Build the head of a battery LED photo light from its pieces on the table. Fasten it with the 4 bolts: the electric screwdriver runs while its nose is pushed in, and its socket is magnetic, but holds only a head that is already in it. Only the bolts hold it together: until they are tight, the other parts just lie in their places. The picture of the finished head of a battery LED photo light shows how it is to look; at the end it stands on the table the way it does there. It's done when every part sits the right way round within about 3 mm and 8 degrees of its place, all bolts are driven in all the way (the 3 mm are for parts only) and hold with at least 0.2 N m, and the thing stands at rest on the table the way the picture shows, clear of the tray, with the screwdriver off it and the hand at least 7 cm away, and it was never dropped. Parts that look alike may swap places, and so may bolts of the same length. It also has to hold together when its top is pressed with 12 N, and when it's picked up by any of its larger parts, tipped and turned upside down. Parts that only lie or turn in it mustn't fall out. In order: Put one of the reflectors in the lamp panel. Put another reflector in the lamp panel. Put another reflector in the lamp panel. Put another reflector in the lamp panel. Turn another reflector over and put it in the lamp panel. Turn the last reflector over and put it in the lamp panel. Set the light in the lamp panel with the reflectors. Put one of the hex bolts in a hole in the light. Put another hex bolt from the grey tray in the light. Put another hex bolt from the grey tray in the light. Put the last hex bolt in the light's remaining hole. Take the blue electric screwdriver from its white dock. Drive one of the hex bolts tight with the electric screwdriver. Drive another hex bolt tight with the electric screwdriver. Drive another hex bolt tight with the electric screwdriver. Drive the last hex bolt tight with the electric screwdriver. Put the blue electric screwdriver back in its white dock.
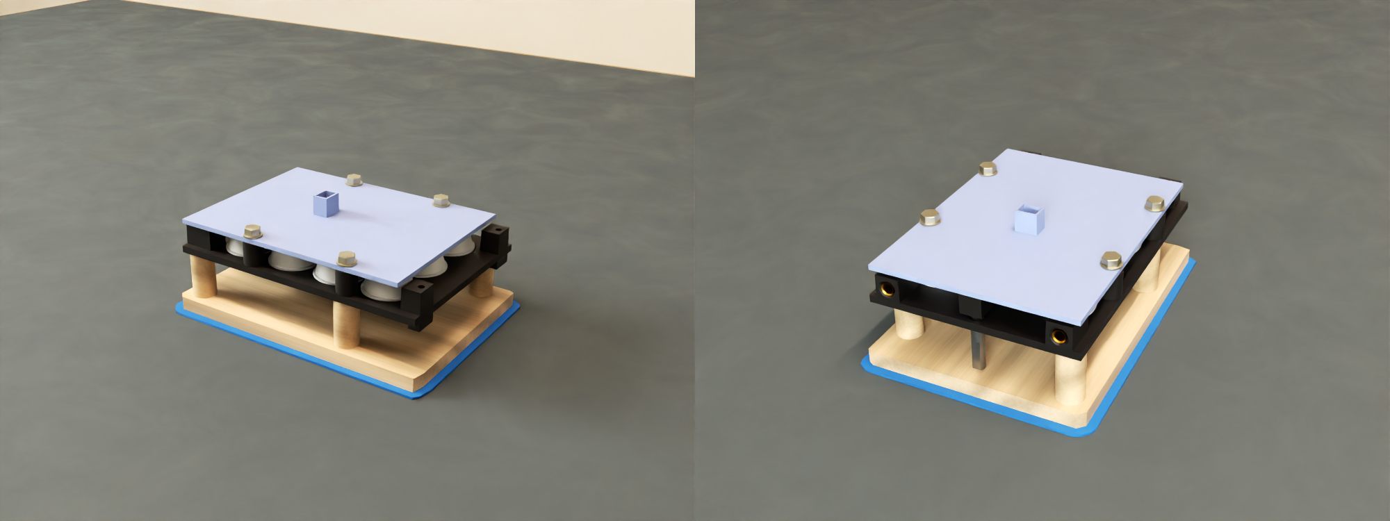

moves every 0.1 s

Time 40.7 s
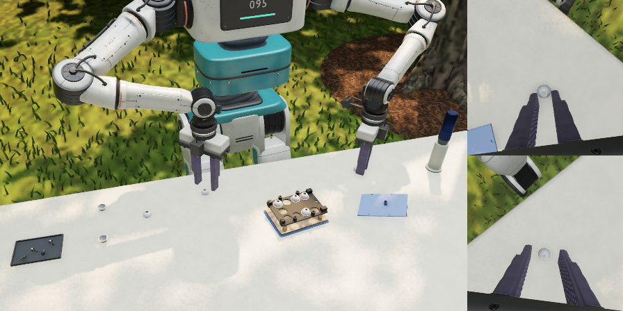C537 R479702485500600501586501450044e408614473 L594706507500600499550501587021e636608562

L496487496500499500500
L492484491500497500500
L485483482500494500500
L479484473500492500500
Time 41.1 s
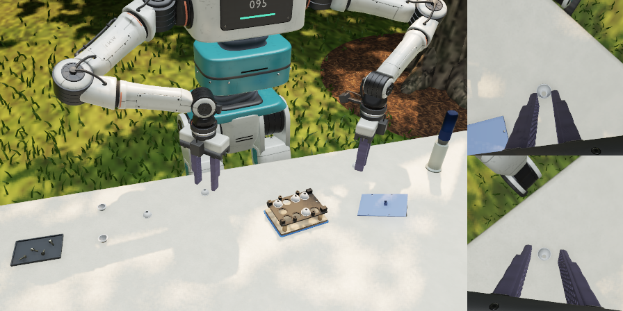C537 R479702485500600501586501450044e408614473 L592701504500600499547501588021e636606558

L473487466501490500500
L469489461501488500500
L468488460500488500500
L468488460499488500500
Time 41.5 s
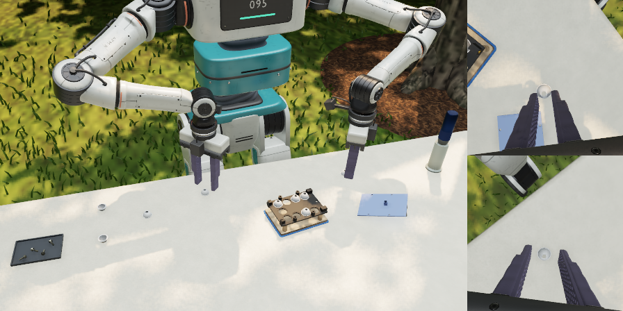C537 R479702484500600501586501450044e408614473 L578694487500600500530500595021e628608540

L468488460499488500500
L468488460500488500500
L468488460500488500500
L469490461499488500500
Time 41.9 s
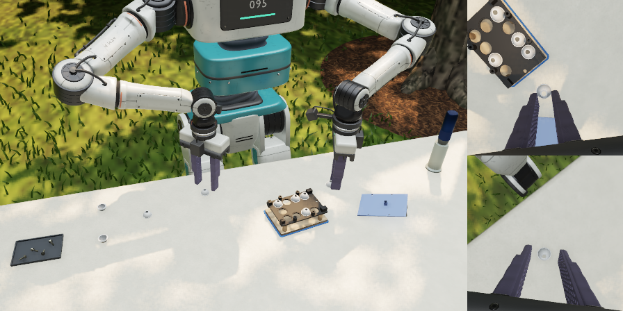C537 R479702485500600501586501450044e408614473 L566690471500600501514499599021e614608523

L474495467499490500500
L479502473499492500500
L487509483499495500500
L493514491499498500500
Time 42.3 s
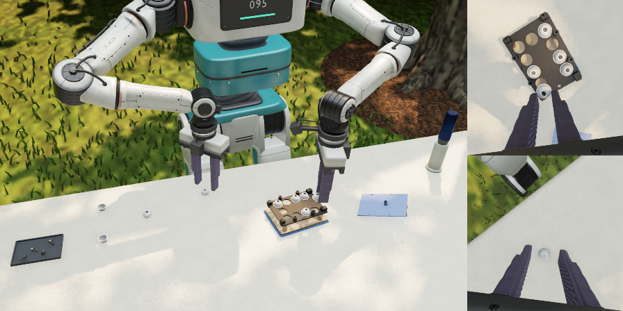C537 R479702484500600501586501450044e408614473 L554689457500600501499499600021e602610513

L498512496499499500500
L499508499
L500504500
hold
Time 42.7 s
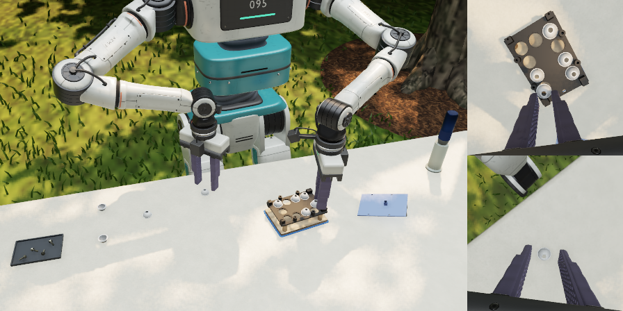C537 R479702485500600501586501450044e408614473 L554693456500600500498500600021e601612513

hold
hold
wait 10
L500501500
L501502500
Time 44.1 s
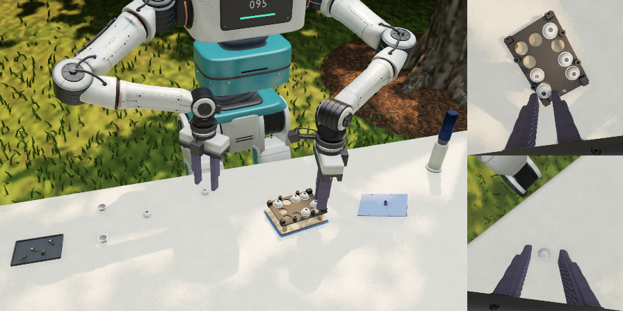C537 R479702485500600501586501450044e408614473 L554694456500600500498500600021e601612513

L501503501
L501505501500499500500
L500506501
L500506500
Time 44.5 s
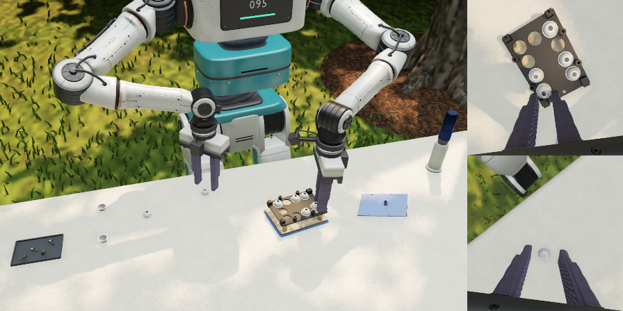C537 R479702485500600501586501450044e408614473 L554696457500600500498500600021e601613513

L500505500
L500505500
L500505500
L500505500
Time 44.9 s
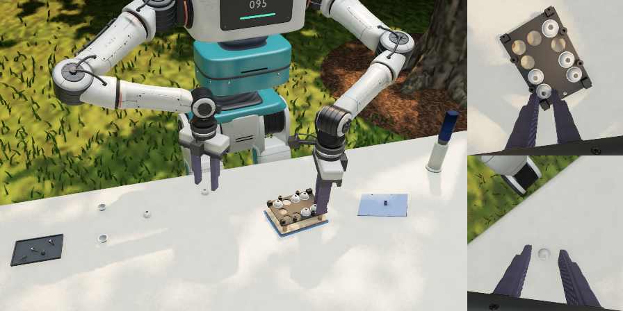C537 R479702485500600501586501450044e408614473 L554698457500600500498500600021e600614513

L500503500
L500502500
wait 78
L500501500500500500505
hold
hold
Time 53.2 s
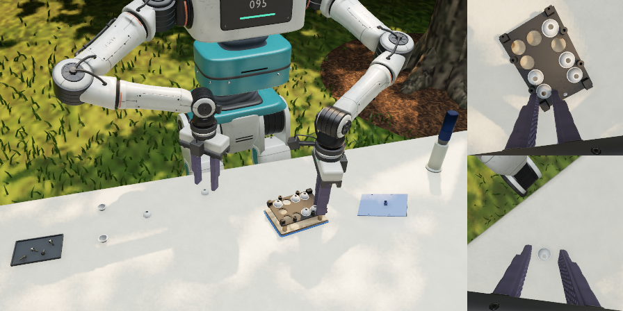C537 R479702485500600501586501450044e408614473 L554699457500600500498500600021e600614514

hold
hold
L500497500
L500492500
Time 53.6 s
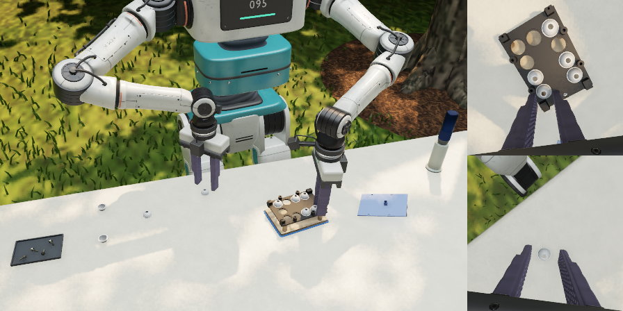C537 R479702485500600501586501450044e408614473 L554699457500600500498500600026e600614513

L502486499499500502500
L503481500498499504503
L506475500497498509500
L511471500495496516500
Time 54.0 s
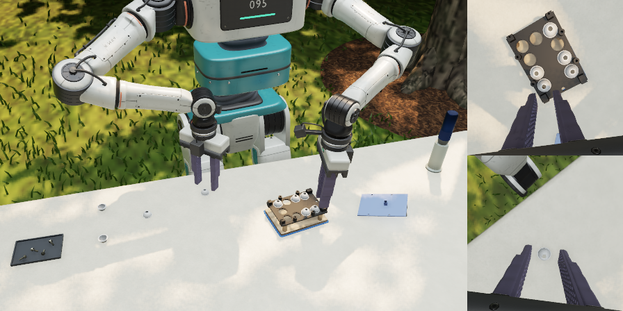C537 R479702485500600501586501450044e408614473 L555690457493600497496503600029e606611517

L516469500493495523500
L519467500492495527500
L521465500492494529500
L520464501493494530500
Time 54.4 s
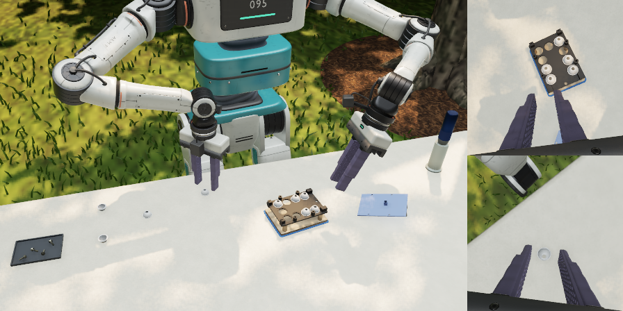C537 R479702485500600501586501450044e408614473 L563675457458589483485511598029e624612536

L516466504493495531500
L510468506493495532500
L500472512494496532500
L489475518495497532500
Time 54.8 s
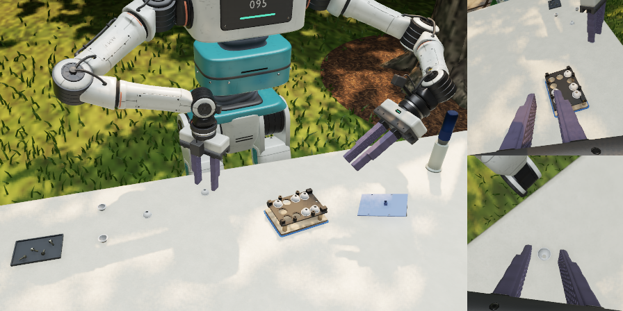C537 R479702485500600501586501450044e408614473 L568662459428563472473512596029e631619554

L481478522495497532500
L478481524495497531500
L479483524496499528500e494523526
L482485521496500525500
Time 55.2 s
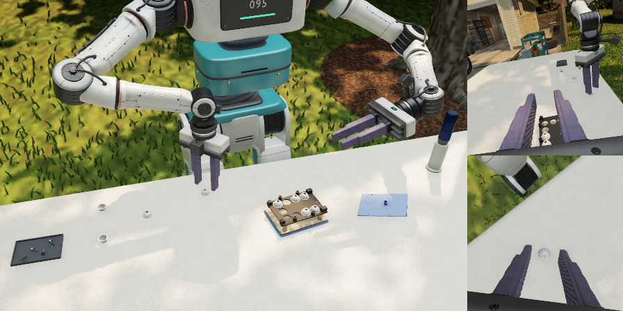C537 R479702485500600501586501450044e408614473 L560652470408518465465504593029e630629567

L487490514497500518500
L492495509499500511500
hold
L499499501
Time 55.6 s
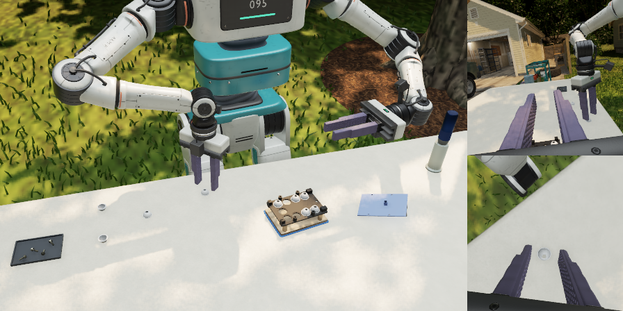C537 R479702485500600501586501450044e408614473 L557649474407501464464500593029e628634572

hold
hold
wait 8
R500501500500500500487
R500504500
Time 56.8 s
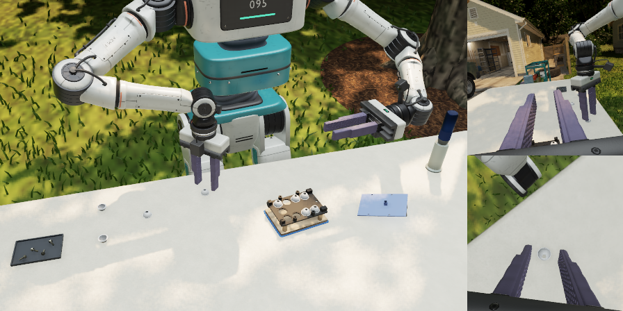C537 R479702485500600501586501450044e408614473 L557649474407500464464500593029e628634571

R500508501
R500510501
R500510500
R500507500
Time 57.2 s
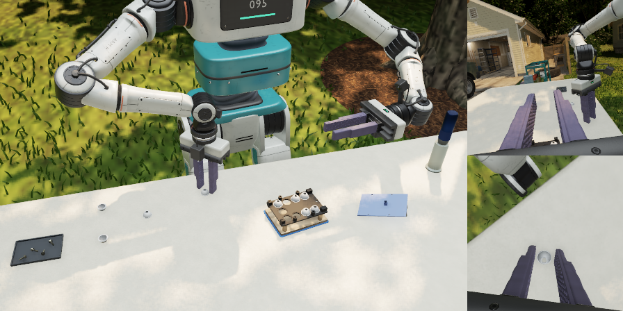C537 R479706485500600501586501450031e408616473 L557649474407500464464500593029e628634571

R500504500
hold
hold
R500500500
hold
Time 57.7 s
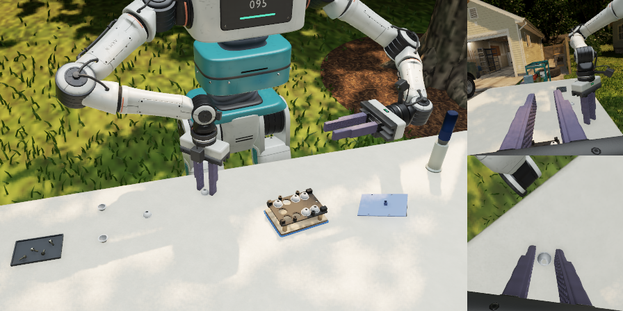C537 R479707485500600501586501450031e409617473 L557649474407500464464500593029e628634571

Re496508506
R500500500499500499497
hold
R500500500500500500500
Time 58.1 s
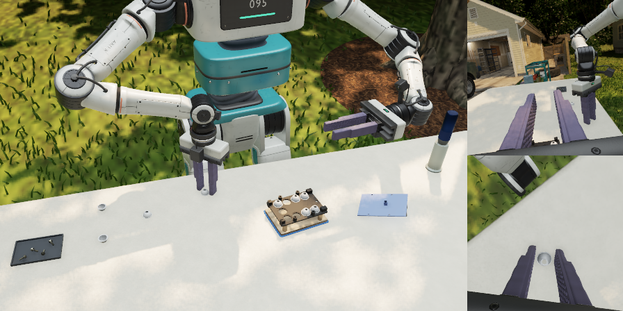C537 R479707485501600500586499450028e407619475 L557649474407500464464500593029e628634571

R500500500
R500500500500500500497
R500500500
R500500500500500500497
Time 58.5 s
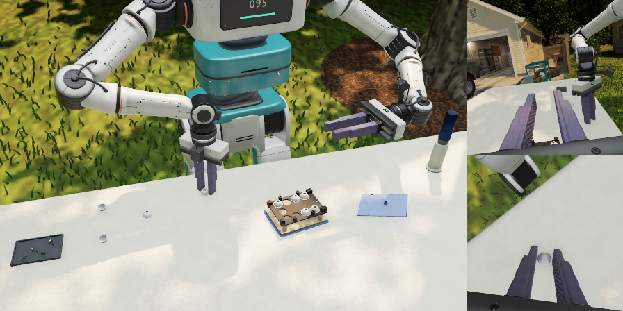C537 R479707485501600500586500450022e407619475 L557649474407500464464500593029e628634571

hold
R500500500500500500497
hold
hold
R500500500500500500497
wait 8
R500498500
R500495500
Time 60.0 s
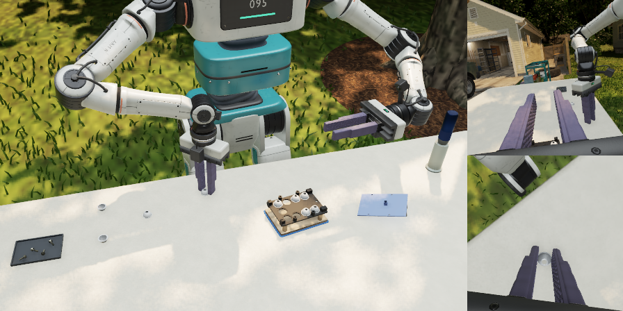C537 R479707485501600500586500450021e407618475 L557649474407500464464500593029e628634571

R502490499500499500500
R506485496500498500500
R515483491500494500500
R524483484500490500500
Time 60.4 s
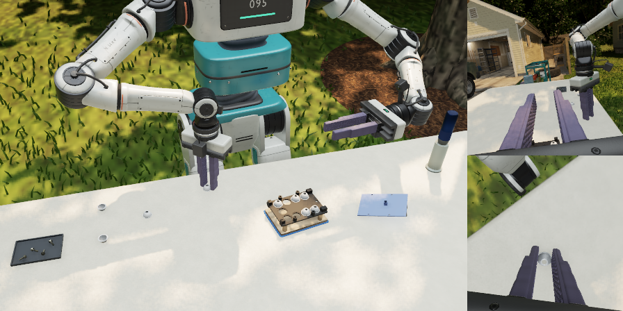C537 R482701483501600500589499454021e409617473 L557649474407500464464500593029e628634571

R532485479500487501500
R538487476500485501500
R541488474500484500500
R543488473500483499500
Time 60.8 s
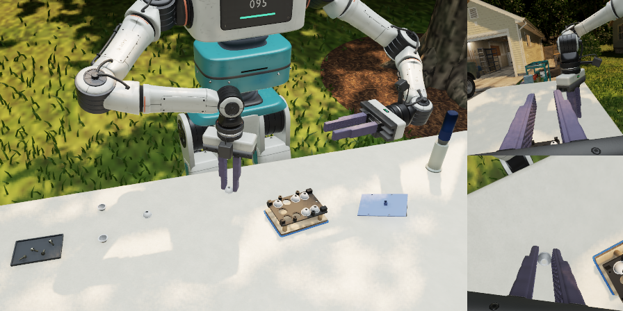C537 R496696474500600501596500471021e424615465 L557649474407500464464500593029e628634571

R542488473500483500500
R542489473499483500500
R543489474499483499500
R542489474500483499500
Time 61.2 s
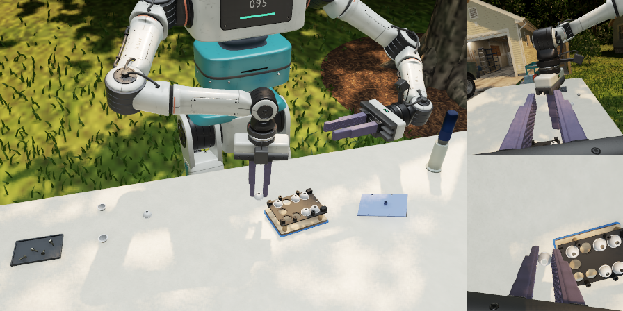C537 R515690463500600501600500497021e443613460 L557649474407500464464500593029e628634571

R538493477500485500500
R532498481499488500500
R522506486499491499500
R512512491499495499500
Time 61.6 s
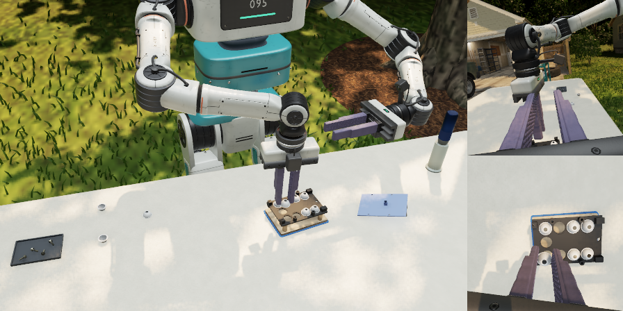C537 R531689453499600501598500519021e457611460 L557649474407500464464500593029e628634571

R506513496499498499500
R502510498
R500507500
hold
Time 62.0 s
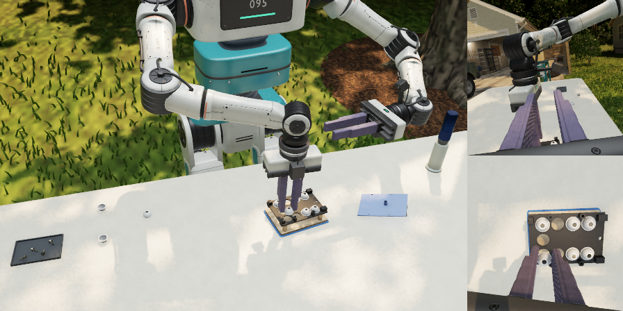C537 R533693452500600501598500521021e459614461 L557649474407500464464500593029e628634571

hold
hold
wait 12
R500501499
R500503499
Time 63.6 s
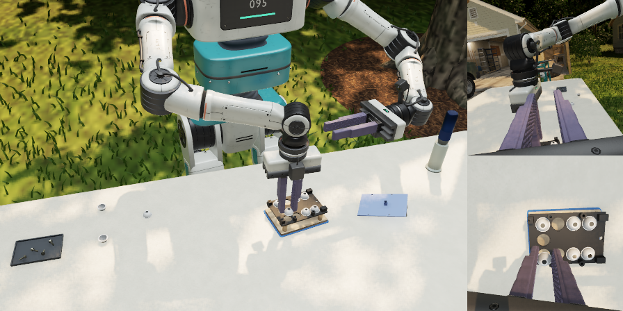C537 R532694452500600500598500521021e459614461 L557649474407500464464500593029e628634571

R500505499501499500500
R499505499
R499505500
R500505500
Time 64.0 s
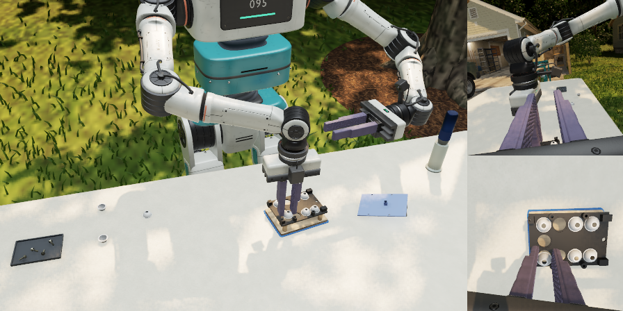C537 R532696451500600501598499522021e459615461 L557649474407500464464500593029e628634571

R500505500
R500505500
R500505500
R501503500
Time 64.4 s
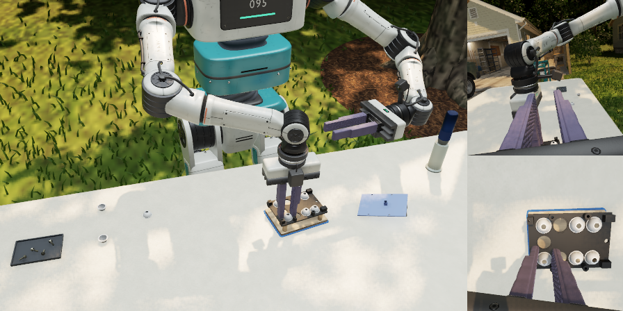C537 R532698451500600501598499522021e459616462 L557649474407500464464500593029e628634571

R500502500
hold
hold
R500501500
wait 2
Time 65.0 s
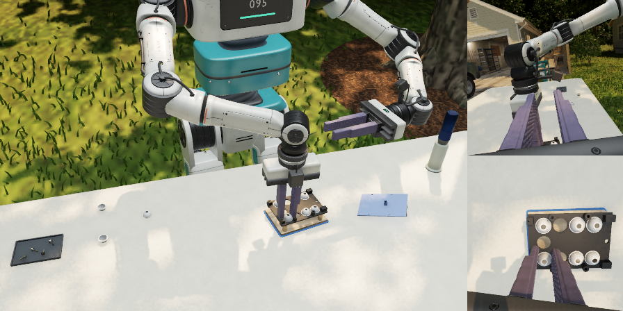C537 R532698451500600501598499522021e459616462 L557649474407500464464500593029e628634571

Re502496499
hold
hold
hold
hold
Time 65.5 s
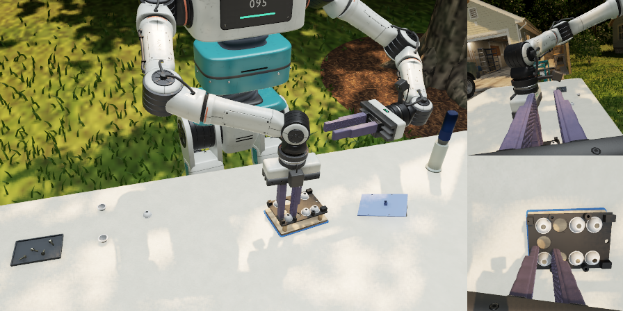C537 R532699451500600501598500522021e460615462 L557649474407500464464500593029e628634571

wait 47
R500501500500500500506
hold
hold
hold
hold
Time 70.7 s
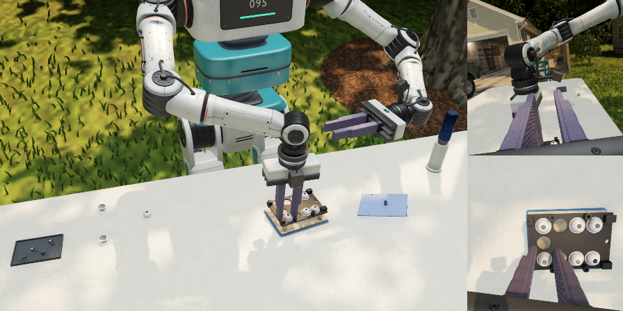C537 R532699451500600501598500522027e460615462 L557649474407500464464500593029e628634571

R500497500
R500494500
R498490500
R496486500500501500517
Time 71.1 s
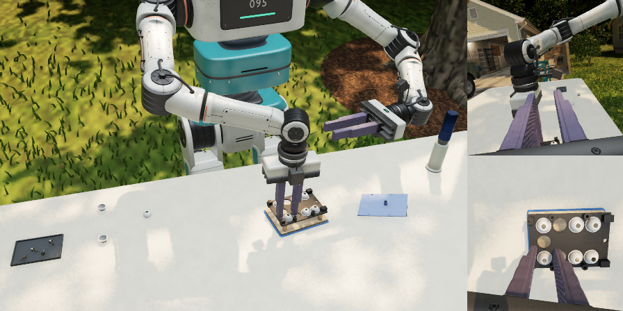C537 R532697451500600501598499522027e459614461 L557649474407500464464500593029e628634571

R487485501500502500500
R476488503500504500500
R463493504500506500500
R453497505500507501500
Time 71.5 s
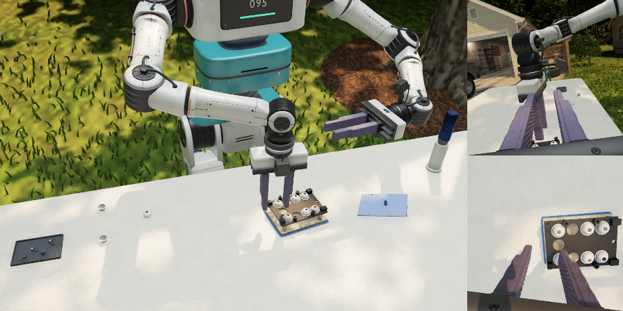C537 R522691452501600500599499516044e448611460 L557649474407500464464500593029e628634571

R447501506500508501500
R445503507501508500500
R445502506501508500500
R445501506501509501500
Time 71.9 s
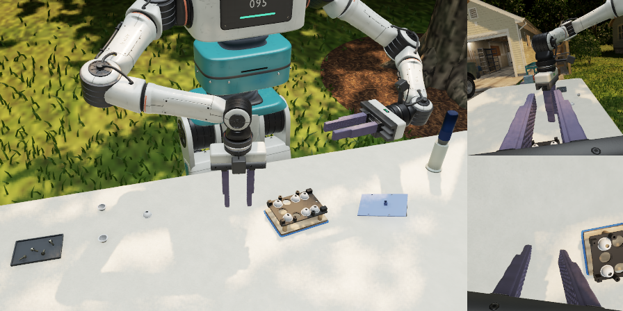C537 R498692455501600500600499504044e424609463 L557649474407500464464500593029e628634571

R445501506500509501500
R444501505500508501500
R444501505501508501500
R445501505501508500500
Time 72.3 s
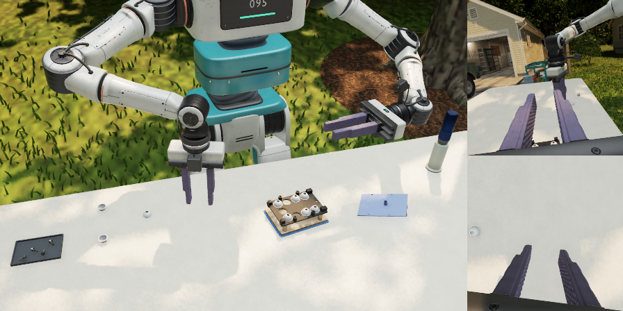C537 R474692457500600500600500491044e402606474 L557649474407500464464500593029e628634571

R446501505500508500500
R447502505500508501500
R452505505500508501500
R458509504500507500500
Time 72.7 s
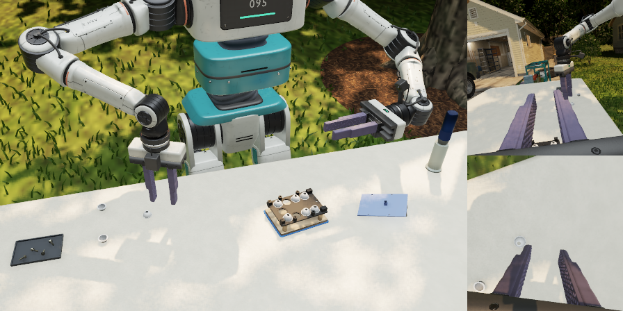C537 R451693459501600500598499478044e386601490 L557649474407500464464500593029e628634571

R468514503500505500500
R480518502
R491517501501501501500
R497512500
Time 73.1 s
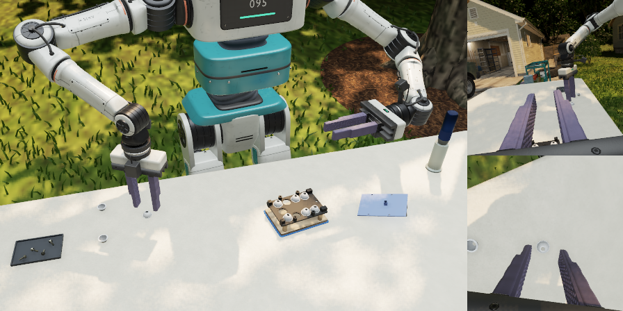C537 R441700460501600500597500474044e383600495 L557649474407500464464500593029e628634571

R500507499
hold
hold
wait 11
R500500500500500500487
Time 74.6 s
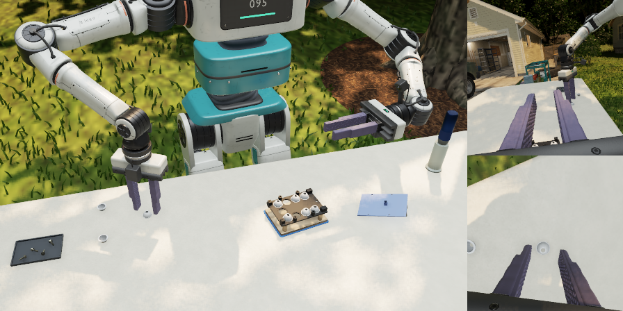C537 R441702460500600501596500474044e383601495 L557649474407500464464500593029e628634571

R499504501
R498508502
R498510502
R498510501
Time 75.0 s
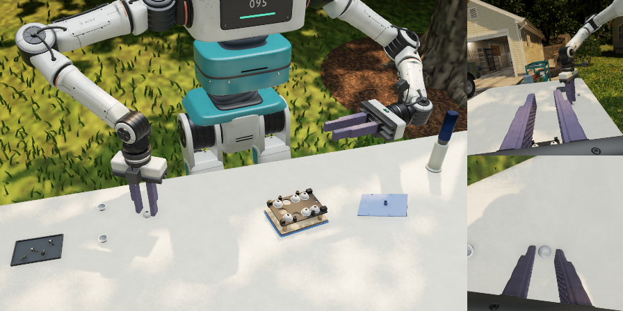C537 R440705460500600501596500474031e383602494 L557649474407500464464500593029e628634571

R499508500
R499505500
hold
R500501500
hold
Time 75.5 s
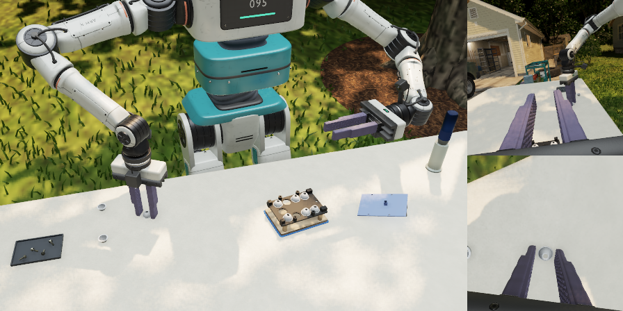C537 R440707460500600501596500474031e384602494 L557649474407500464464500593029e628634571

hold
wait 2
R500500500500500499497
hold
hold
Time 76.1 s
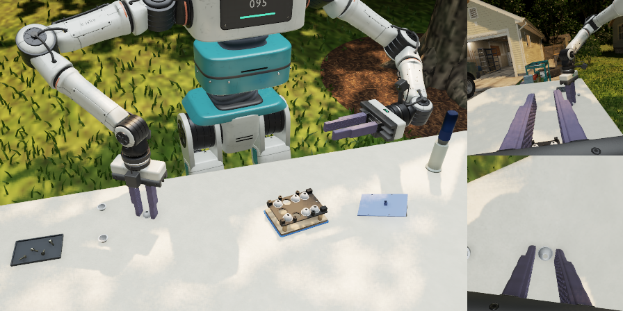C537 R440707460501600501596499474031e384602494 L557649474407500464464500593029e628634571

hold
hold
R500500500500500500497
hold
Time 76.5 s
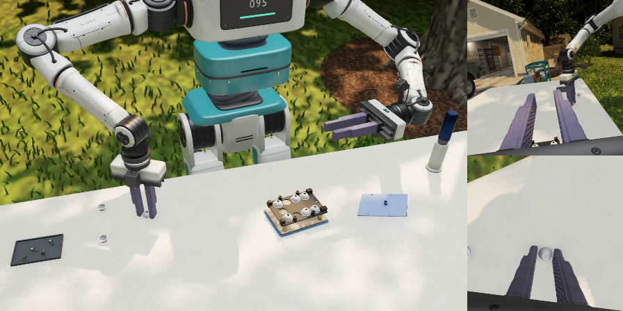C537 R440707460501600501596499474025e384602494 L557649474407500464464500593029e628634571

R500499500500500500497
hold
R500500500500500500497
hold
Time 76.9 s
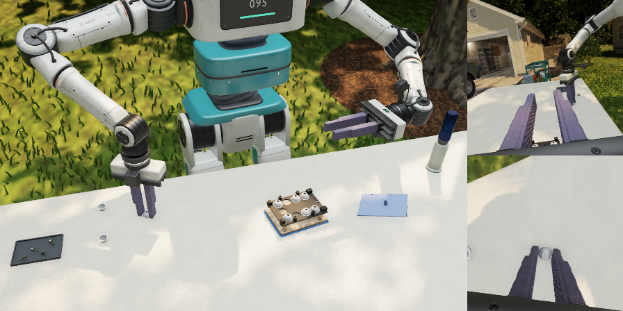C537 R440707460501600501596499474022e383602494 L557649474407500464464500593029e628634571

R500501500500500500497
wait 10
R500499500
R501495500
R504490500500500500497
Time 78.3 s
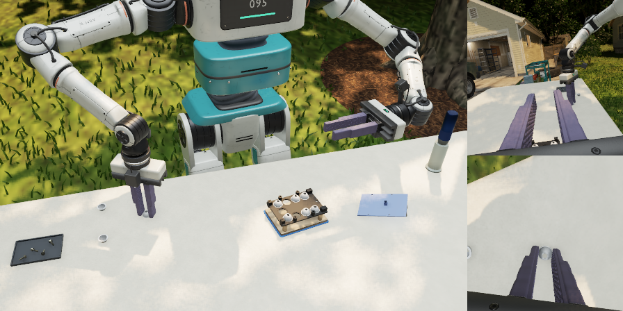C537 R440706460501600501596499474021e383602495 L557649474407500464464500593029e628634571

R509485500500498500500
R518484499500496500500
R531485498500494500500
R541488497500492501500e520515475
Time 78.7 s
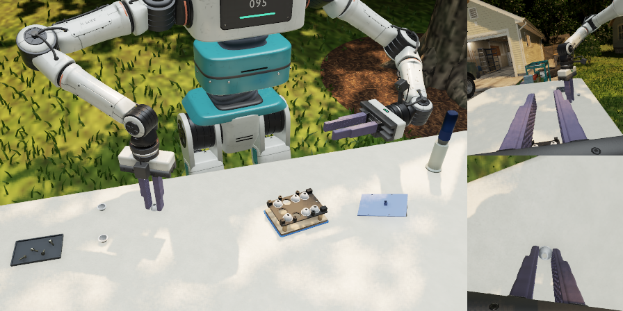C537 R448699460501600500598499479021e386603491 L557649474407500464464500593029e628634571

R549491496500490501500
R552492497500489500500 L500500500
R552491496500489499500
R552492496500489500497
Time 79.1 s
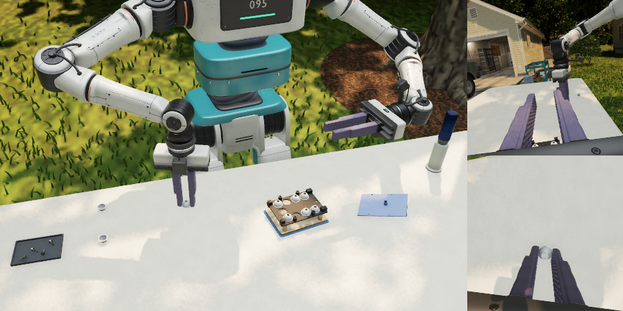C537 R470695459500600501600500495021e400610478 L557649474407500464464500593029e628634571

R552492497500489500500
R552491497499489500500
R552491497499489499500e546502477
R552492497500489499500
